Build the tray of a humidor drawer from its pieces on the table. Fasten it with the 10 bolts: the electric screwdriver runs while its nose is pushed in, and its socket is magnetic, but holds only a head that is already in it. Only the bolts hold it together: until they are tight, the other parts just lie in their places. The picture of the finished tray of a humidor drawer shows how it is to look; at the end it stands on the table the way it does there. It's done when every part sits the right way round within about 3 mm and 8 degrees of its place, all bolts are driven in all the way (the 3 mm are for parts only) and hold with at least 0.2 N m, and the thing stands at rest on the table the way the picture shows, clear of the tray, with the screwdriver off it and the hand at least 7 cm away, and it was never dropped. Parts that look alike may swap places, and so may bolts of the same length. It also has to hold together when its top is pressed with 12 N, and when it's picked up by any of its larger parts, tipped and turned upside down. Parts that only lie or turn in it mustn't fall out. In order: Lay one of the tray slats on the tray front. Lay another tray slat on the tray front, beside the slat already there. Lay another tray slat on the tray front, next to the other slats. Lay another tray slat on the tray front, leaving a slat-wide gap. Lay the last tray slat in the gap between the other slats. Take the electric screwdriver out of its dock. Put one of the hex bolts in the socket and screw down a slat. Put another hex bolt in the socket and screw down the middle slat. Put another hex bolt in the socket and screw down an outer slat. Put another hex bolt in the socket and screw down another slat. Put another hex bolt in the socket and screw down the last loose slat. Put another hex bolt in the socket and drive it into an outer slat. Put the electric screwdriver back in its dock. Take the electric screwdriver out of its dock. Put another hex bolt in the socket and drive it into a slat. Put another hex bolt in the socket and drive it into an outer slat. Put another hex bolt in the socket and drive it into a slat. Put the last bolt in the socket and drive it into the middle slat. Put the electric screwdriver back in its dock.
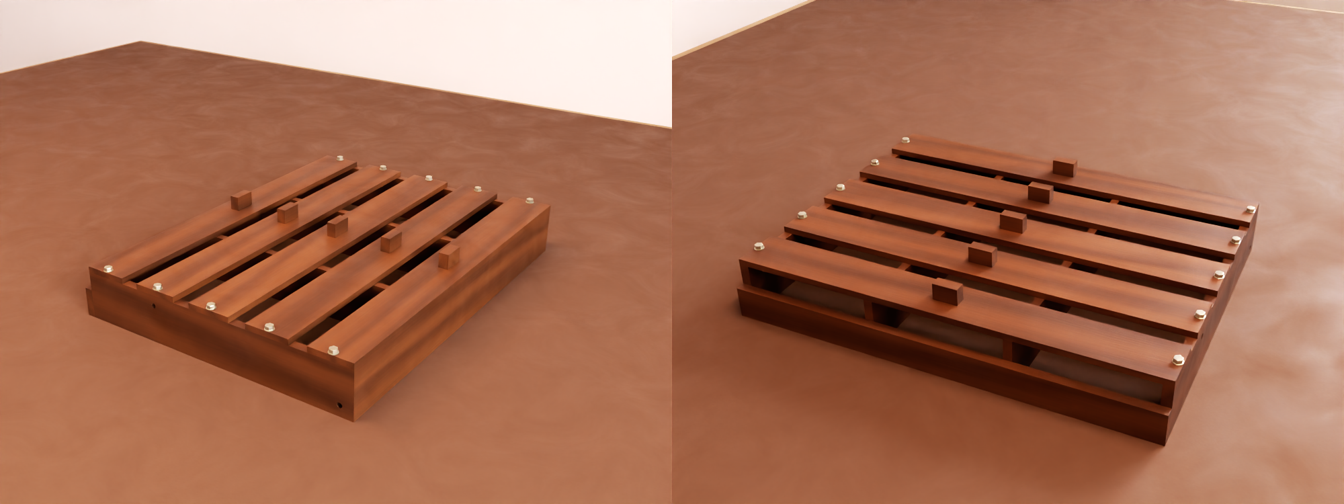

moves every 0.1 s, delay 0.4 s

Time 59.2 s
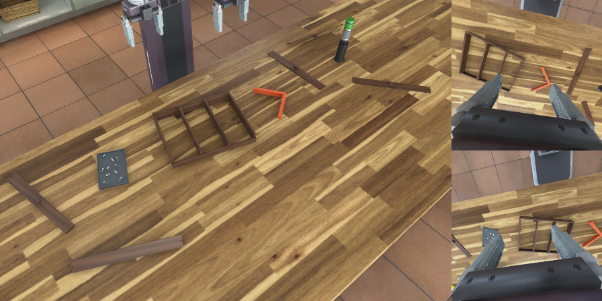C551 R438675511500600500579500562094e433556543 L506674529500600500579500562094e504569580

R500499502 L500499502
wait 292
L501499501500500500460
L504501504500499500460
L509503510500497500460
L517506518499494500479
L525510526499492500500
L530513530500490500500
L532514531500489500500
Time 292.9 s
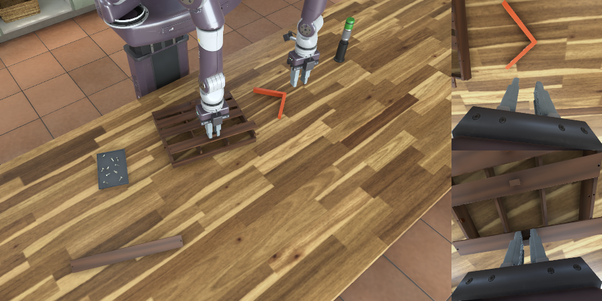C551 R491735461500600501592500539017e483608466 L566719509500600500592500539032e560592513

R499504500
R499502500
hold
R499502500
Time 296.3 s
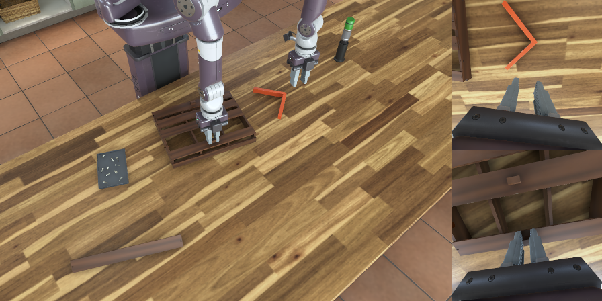C551 R491742462500600501592500539017e482616466 L566719509500600500592500539032e560592513

R498502501
hold
hold
hold
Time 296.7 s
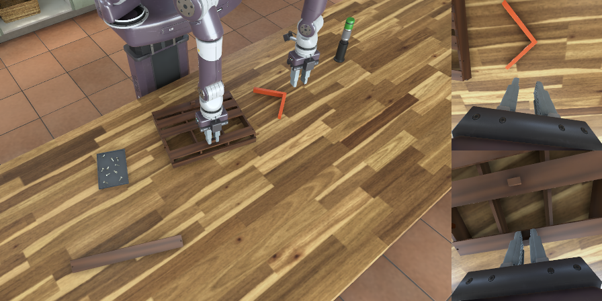C551 R490742462500600500592500539017e482616467 L566719509500600500592500539032e560592513

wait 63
R499502501
hold
hold
hold
hold
hold
hold
hold
hold
hold
hold
hold
hold
hold
hold
hold
hold
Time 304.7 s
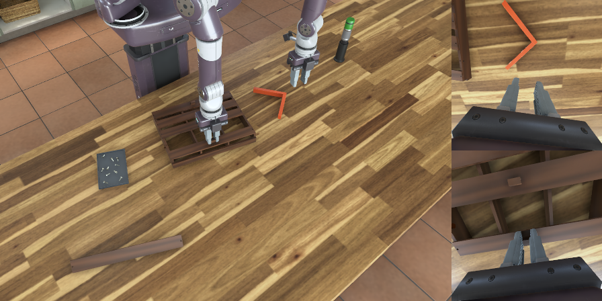C551 R490742462500600500592500539017e482616467 L566719509500600500592500539032e560592513

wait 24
R499502501500500500514
hold
hold
hold
R499499500
R498495500
R498489500
R498483499
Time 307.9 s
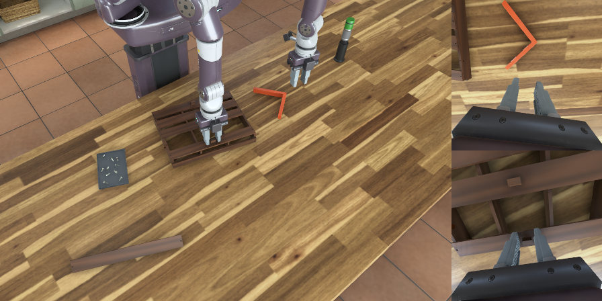C551 R490743462500600500592500539031e482616467 L566719509500600500592500539032e560592513

R496480496500499500500
R493480489499495500500
R488484480498491500504
R483492470497486499500
